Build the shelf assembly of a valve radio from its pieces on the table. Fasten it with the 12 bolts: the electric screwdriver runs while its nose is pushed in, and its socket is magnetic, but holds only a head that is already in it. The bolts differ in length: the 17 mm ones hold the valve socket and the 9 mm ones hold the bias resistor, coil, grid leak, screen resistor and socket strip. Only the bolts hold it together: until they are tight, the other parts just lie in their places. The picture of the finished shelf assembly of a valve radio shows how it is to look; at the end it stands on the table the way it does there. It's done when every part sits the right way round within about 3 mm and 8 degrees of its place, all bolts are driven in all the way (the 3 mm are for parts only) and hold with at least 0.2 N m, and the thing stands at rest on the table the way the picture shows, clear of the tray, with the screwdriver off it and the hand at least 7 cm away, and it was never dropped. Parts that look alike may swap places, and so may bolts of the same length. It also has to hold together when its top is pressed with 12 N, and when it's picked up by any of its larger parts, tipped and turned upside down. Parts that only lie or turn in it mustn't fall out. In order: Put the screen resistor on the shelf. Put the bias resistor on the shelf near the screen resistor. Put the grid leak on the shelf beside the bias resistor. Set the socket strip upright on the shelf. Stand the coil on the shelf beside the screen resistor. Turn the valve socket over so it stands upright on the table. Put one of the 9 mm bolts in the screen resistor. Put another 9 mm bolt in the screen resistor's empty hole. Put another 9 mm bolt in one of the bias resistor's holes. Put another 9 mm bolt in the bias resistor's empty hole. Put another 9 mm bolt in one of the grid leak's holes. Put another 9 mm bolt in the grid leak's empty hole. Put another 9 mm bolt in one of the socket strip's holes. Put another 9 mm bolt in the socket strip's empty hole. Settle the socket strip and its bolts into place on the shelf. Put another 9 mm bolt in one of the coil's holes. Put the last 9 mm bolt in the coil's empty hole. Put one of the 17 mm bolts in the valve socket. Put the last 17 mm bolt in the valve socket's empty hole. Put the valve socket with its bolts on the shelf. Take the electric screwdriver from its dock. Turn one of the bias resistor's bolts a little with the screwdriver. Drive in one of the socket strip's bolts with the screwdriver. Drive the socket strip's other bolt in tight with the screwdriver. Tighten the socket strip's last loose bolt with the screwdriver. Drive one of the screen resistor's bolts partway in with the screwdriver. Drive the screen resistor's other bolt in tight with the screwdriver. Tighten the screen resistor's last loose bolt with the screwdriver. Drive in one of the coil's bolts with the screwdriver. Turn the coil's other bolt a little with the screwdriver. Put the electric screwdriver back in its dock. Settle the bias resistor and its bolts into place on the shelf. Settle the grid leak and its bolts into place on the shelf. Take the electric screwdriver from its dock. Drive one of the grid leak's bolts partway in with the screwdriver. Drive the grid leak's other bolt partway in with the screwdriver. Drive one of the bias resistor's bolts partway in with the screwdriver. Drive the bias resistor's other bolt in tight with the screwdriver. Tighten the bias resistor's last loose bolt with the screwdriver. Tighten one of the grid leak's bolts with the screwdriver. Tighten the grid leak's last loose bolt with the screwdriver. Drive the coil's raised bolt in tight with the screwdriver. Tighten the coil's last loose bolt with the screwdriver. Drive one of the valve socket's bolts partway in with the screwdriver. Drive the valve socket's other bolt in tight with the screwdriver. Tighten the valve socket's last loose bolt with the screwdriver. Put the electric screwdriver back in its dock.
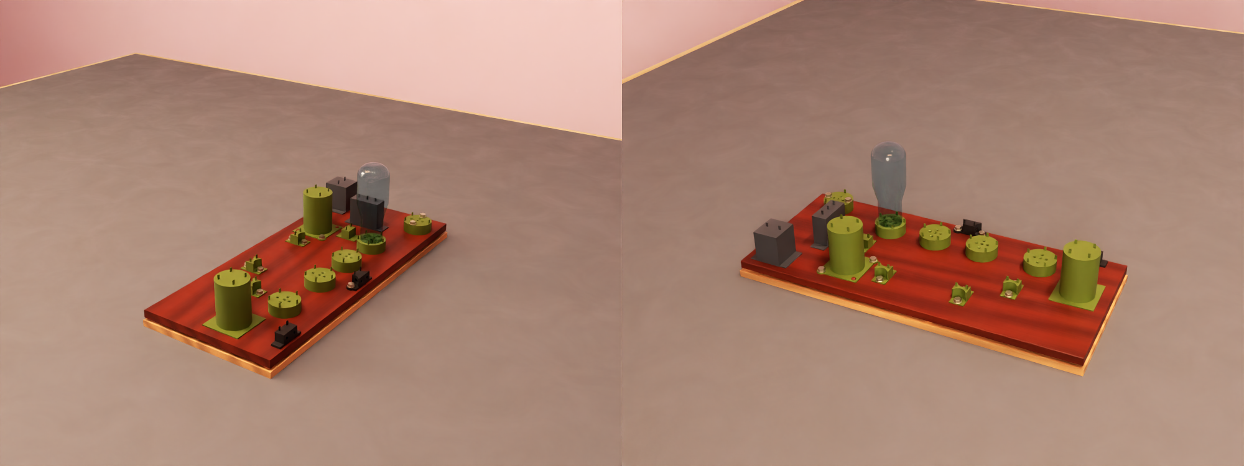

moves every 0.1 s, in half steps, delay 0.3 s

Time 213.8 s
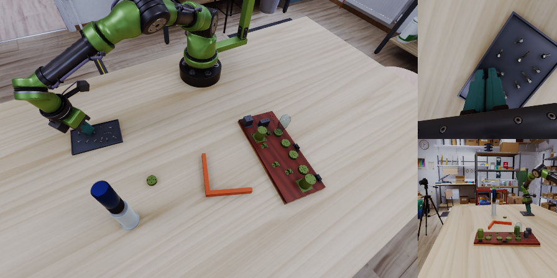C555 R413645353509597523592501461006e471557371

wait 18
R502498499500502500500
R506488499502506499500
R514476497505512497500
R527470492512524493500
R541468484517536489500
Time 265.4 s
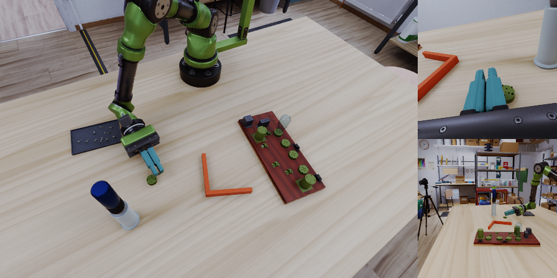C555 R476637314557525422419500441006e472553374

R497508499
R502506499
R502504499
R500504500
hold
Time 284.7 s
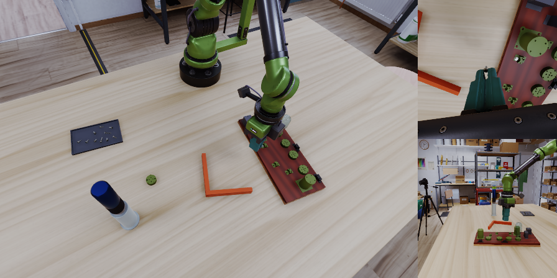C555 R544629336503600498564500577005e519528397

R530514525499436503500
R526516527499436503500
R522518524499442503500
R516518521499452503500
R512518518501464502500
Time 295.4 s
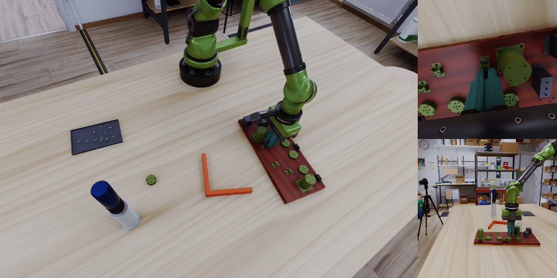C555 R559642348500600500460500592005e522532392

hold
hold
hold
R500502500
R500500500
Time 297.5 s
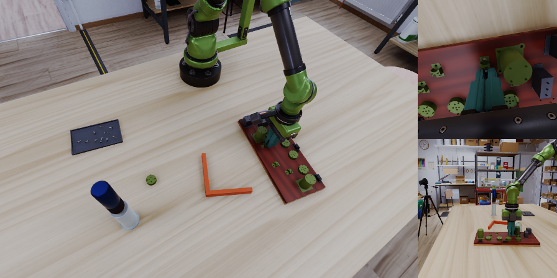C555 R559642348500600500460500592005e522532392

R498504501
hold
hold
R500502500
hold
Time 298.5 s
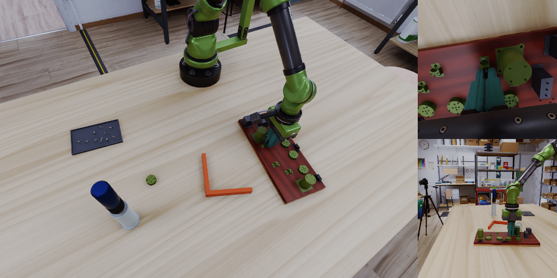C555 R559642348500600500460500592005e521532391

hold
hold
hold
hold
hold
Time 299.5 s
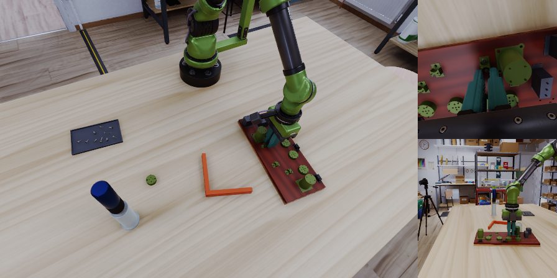C555 R559642348500600500460500592010e521532391

R500486500
hold
hold
R500500500
hold
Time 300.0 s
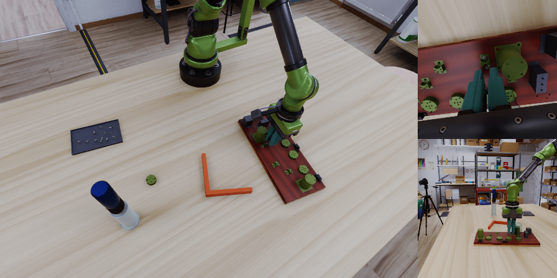C555 R559639348500600500460500592010e520531393

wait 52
R498492496500506500500
R495482491500514500500
R490478482500526500500
R485480476500540500500
R479484470501554497500
R474486469501562497516
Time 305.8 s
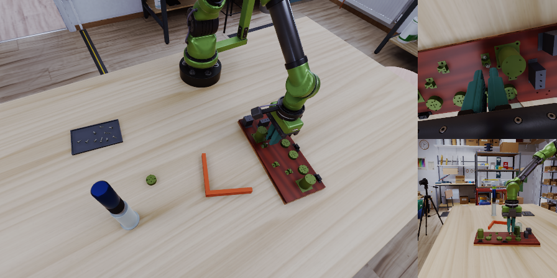C555 R559637347500600500465500594010e520530394

R466490471500566500500
R462494475500566500500
R455496477500566500500
R450496479500566500500
R445498487501564502500
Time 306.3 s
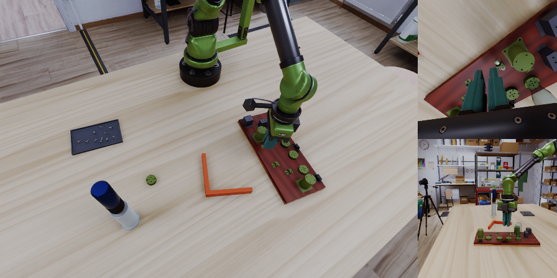C555 R552632339501600500515500599015e519530394

R439498492501562502500
R433500498501562502500
R428500501502560504500
R424502507504558503500
R420502512504558503500
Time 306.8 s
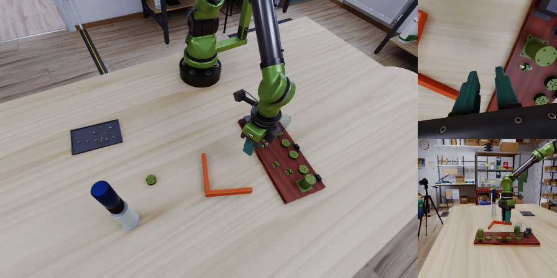C555 R538631335500600500569500572026e516529395

R418502513504556503500
R419504515504554500500
R419506515504554500500
R418504513504554500500
R420504512504554500500
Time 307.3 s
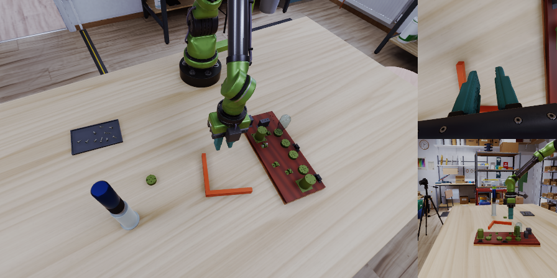C555 R517632337499600503597501525026e512526397

R422504511504556500500
R423506510504556500500
R425506509503558501500
R426506506502560499500
R428506505504560498500
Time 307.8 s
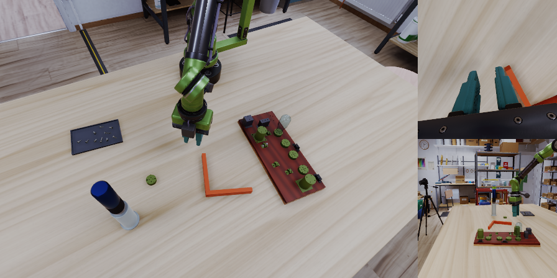C555 R495633341502600507596500473026e506526396

R429504504504560498500
R430506506502560499500
R430506506499560498500
R429508504501560497500
R429508504501560497500
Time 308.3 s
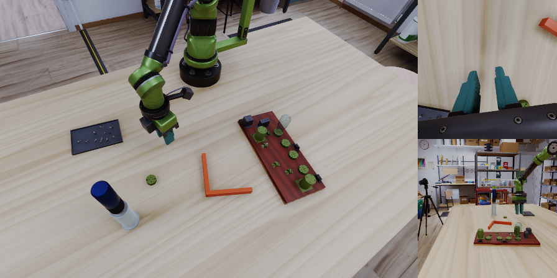C555 R475635343507599507567500426026e501528392

R429506504501560497500
R429506504501560497500
R429506504499560498500
R429506507499560498500
R425506509499560498500
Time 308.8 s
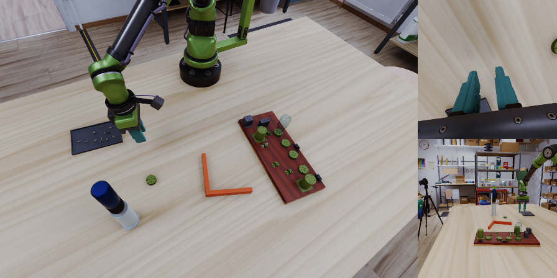C555 R456636344513599502515500401026e494532386

R425508509499560498500
R424510512499558498500
R432510510499552498500
R445510507497544499500
R455510506497536499500
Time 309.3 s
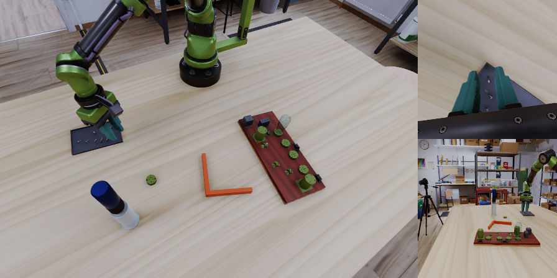C555 R436638346514599494459500409026e485538381

R466510505499528498500
R477510504500518500500
R487508500498510501500
R494506501
hold
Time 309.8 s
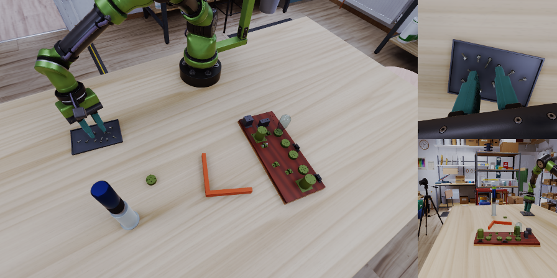C555 R422641349512598488427501431026e478544378

R500500500
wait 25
R500500500500500500484
hold
hold
hold
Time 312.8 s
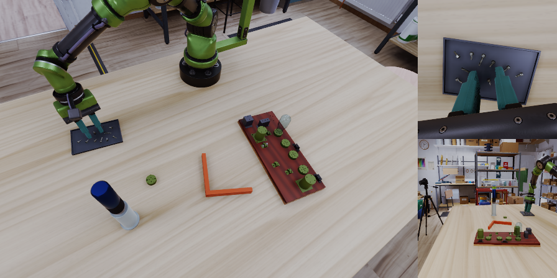C555 R420642349511598487424500435026e477545378

hold
R500504500500490500500
R503510501502478499500
R503512501502480499500
R502510499
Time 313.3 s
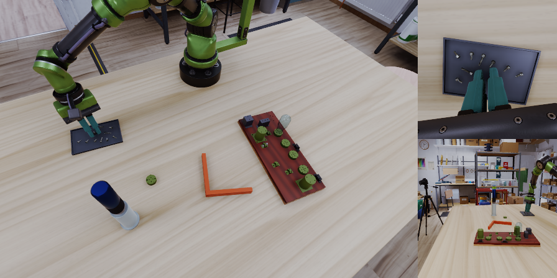C555 R420642349511598487425500434010e477545378

R500510500
R500508500500500500490
hold
R500502500
hold
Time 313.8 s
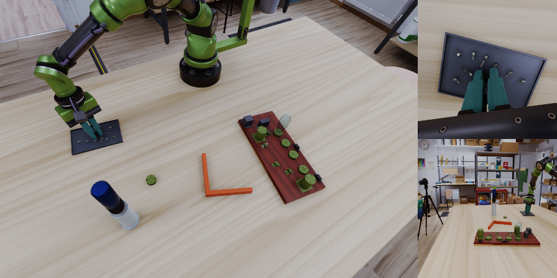C555 R421645349513598489433501426010e475546377

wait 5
Re493492508
hold
hold
hold
hold
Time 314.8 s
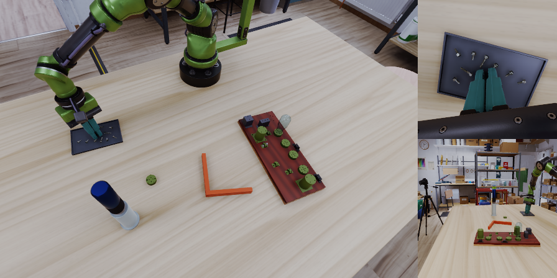C555 R421645349513599489433501426006e474546378

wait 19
R502496499
R507484496496502497500
R518472490492502493500
R533466482488504486500
R550466470481504478500
R564468463474506473500
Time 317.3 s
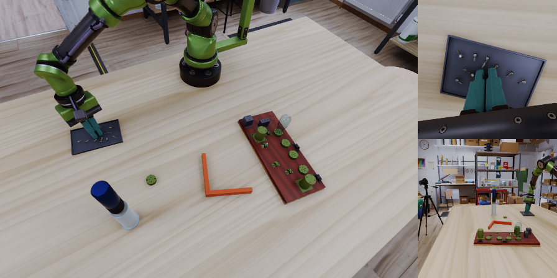C555 R422643348514598487432500427006e474545379

R573472458469508469500e505484513
R577480458468508467500
R579484457468506470500e505494504
R577486458468508470500e507500496
R576490456468508470500
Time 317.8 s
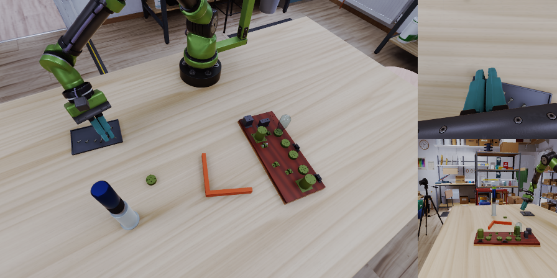C555 R438635339534587465428500431006e475539384

R577492458468506470500
R577496458466506471500e499518482
R575502457466508471500
R568508458467508473500
R555510463471506477500e489536472
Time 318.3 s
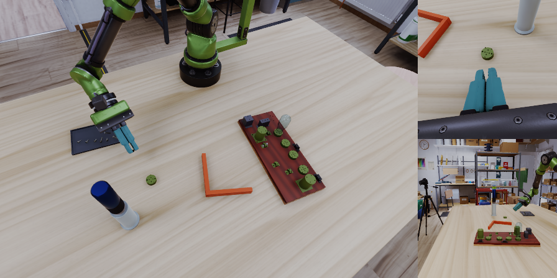C555 R459632327552560439424500435006e476539384

R544512472477504483500e502540467
R534514479484504488500
R523514488488504491500
R512514493
R505510497
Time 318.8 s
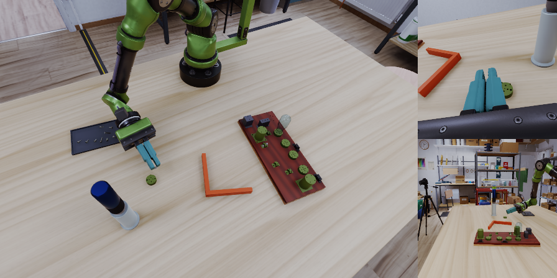C555 R474634317557530424420500440006e475548376

hold
R500502500500500500500
hold
hold
hold
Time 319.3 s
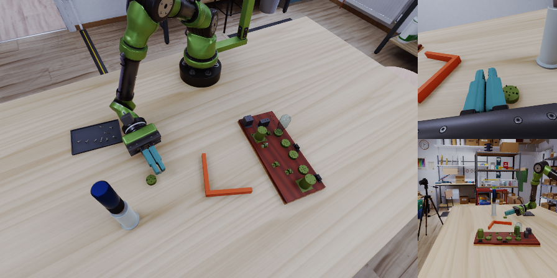C555 R477637316557525422419500441006e474552374

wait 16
R498500501
R494502497
R486504492
R483506489
R483506489
R489506492
R495508496
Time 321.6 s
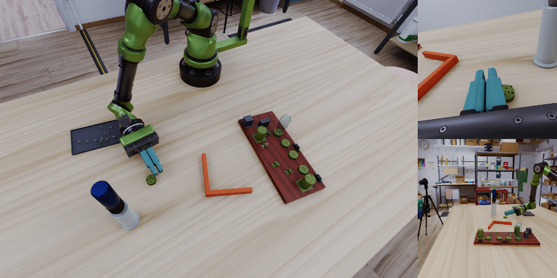C555 R475638315557525422419500441006e473553373

R498508496
R499506498
R500506500
R500506500
hold
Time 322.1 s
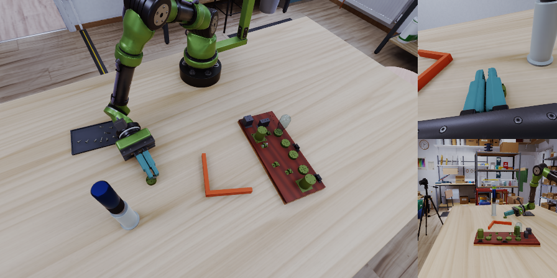C555 R473640313557525422419500441006e472555372

hold
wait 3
R501500502500500500514
R500500500500500500504
R500498500500500500518
R500494500
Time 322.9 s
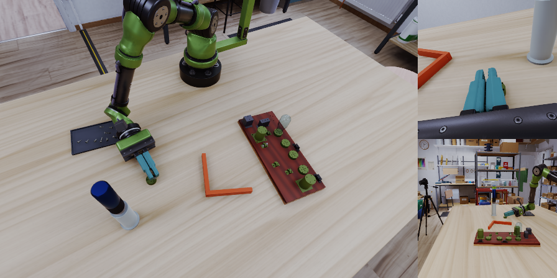C555 R473640313557525422419500441006e471556372

R500488500
hold
R500496500
hold
hold
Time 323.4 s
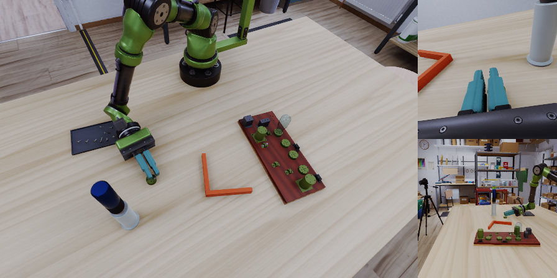C555 R473639313557525422419500441014e472555372

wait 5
Re488500507
hold
hold
hold
hold
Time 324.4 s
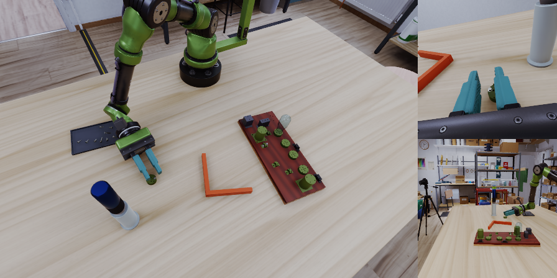C555 R473639313557525422419500441024e471555373

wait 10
R500496500504498503500
R501488502508496507500
R503488501519494515500
R504494498529490523500
R502502499537488530500
R499506503542488536500
R497508504544486540500
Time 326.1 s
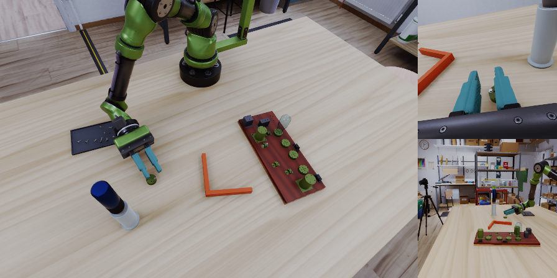C555 R473637313558534426421501439024e475550374

R496508505544486542500
R494508506542486543500
R494508506540486544500
R491508505540486544500
R491506505538486545500
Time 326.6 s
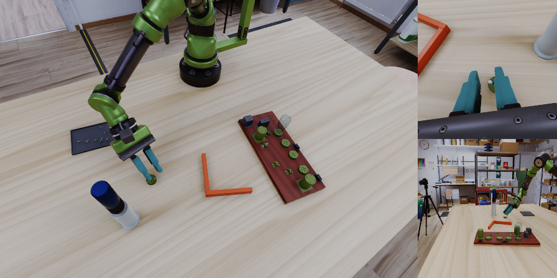C555 R473638314547576454429501429024e493543375

R493504504535488543500
R495504503528488539500
R495506503522490531500
R496508502517492523500
R496508502510496515500
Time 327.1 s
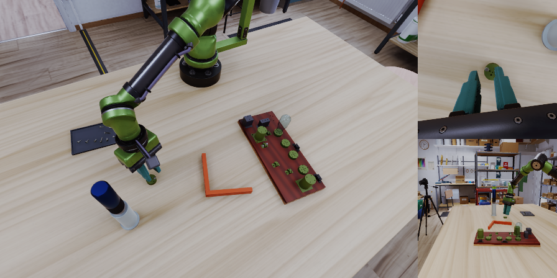C555 R470640315513599490439501421024e510548372

R498510501505498509500
R500508500502498504500
hold
hold
hold
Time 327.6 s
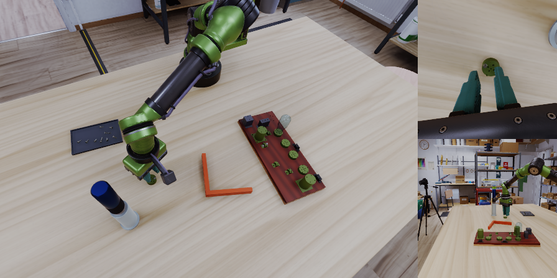C555 R469642316494600504444500417024e517554370

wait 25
R500500500500500500486
hold
hold
hold
hold
hold
R500502500
R501504502501502502500
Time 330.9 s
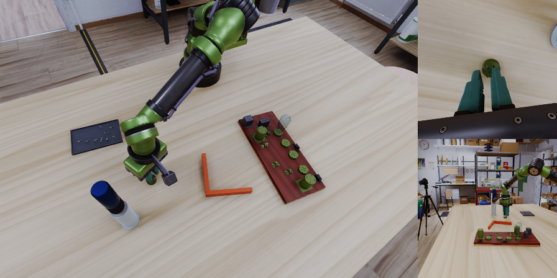C555 R469642316493600505444500417010e518555369

R499506503
R499506503
R500508500
R502506499
R500504500500500500496
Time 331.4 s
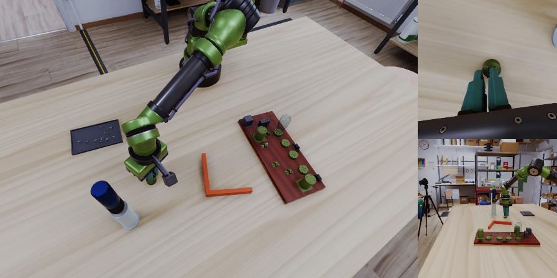C555 R469643316493600505444500417010e518555369

hold
hold
hold
hold
hold
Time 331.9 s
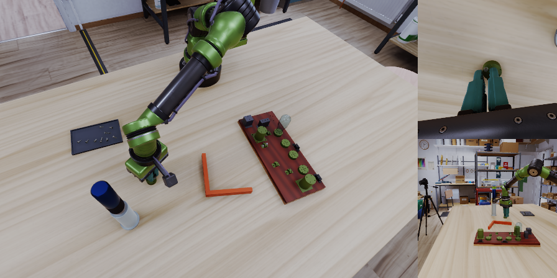C555 R469644316493600505444500417010e518556369

hold
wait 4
Re481486503
hold
R500496500
R500492500
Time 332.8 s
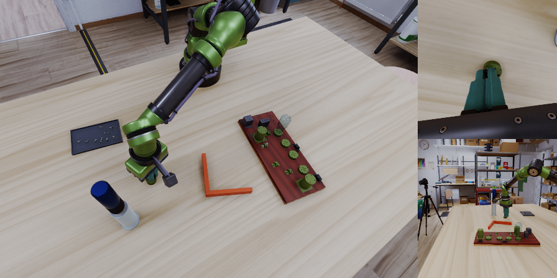C555 R469644316493600505444500417005e518556369

R500484500
R502480499
R502486499
hold
hold
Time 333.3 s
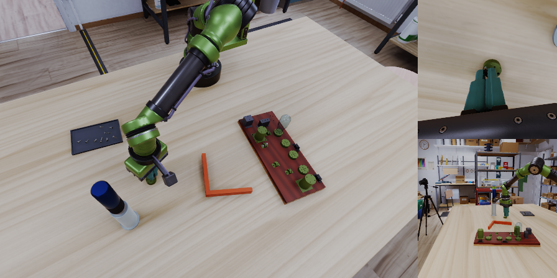C555 R469642316493600505444500417005e516553370

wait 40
R500498500
R505488502500498500500
R517476502500494500500
R534466504499490498500
R549462507501484497500
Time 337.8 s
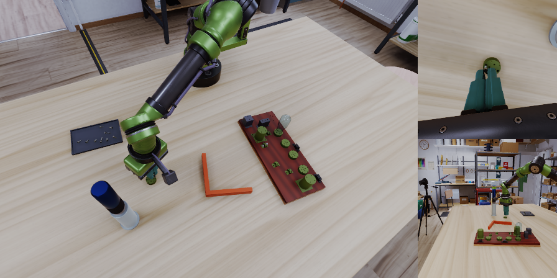C555 R469641316493600505444500417005e516552371

R567462509501478497500
R581466511499474498500
R588474511499472498500
R590482510499470498500
R592490509501470497500
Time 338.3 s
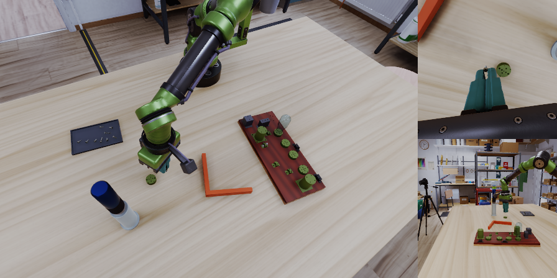C555 R480632318493600504454501411005e521545377

R592494509501470497500
R592498509500470496500
R593500511500470496500
R593502511501470497500
R591502512501470497500
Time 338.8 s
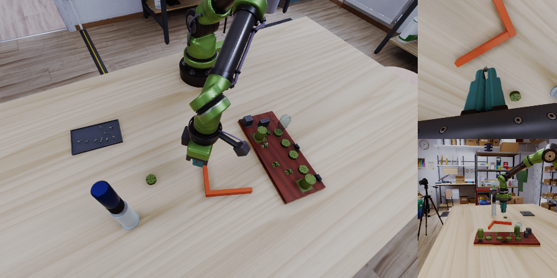C555 R505627320494600501481500402005e529539387

R592506514501470497500
R592510514500472496500
R592516514500472496500
R589520513501472497500
R577524512501474497500
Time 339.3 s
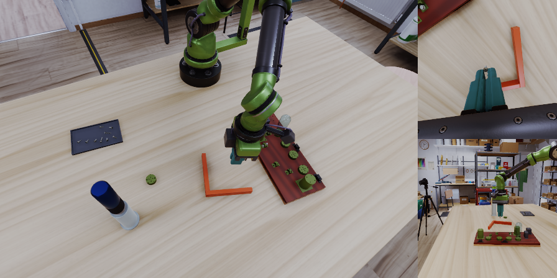C555 R530628323497600500509501400005e535538393

R562526509499480498500
R544526506499486498500
R529524503499490498500
R517520502502494499500
R508514502
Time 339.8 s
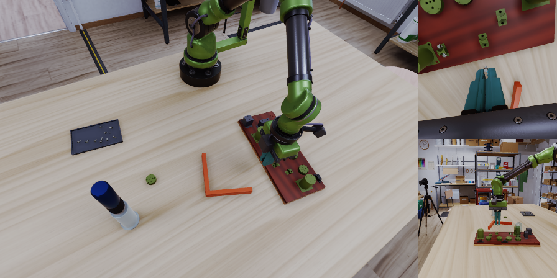C555 R552634326499600500533500406005e542541395

R501508502
hold
hold
hold
hold
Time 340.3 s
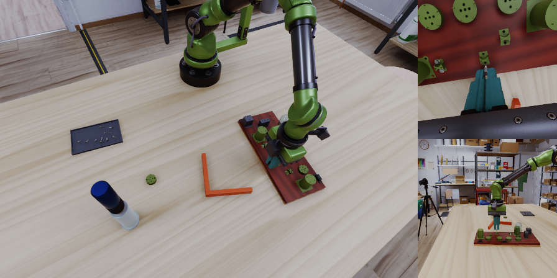C555 R556638327500600501537501407005e544544394

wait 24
R502504499498498501500
R503508501497498499500
R503510501
R501508502
R500506500
R500506500
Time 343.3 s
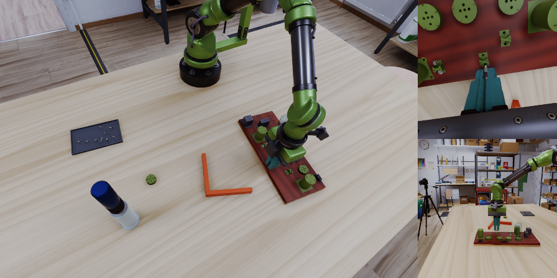C555 R556639327500600500538500408005e544544394

hold
R500504500
hold
hold
hold
